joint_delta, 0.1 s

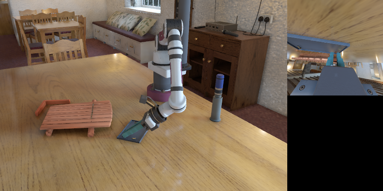R joints -64 63 88 -80 75 -53, 342 278 21, 61 -50 -61, 64 77 0, 10. Camera 664 1038 550, -43 -81 -41, -88 47 -1

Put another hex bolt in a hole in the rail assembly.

R497496512500496509500
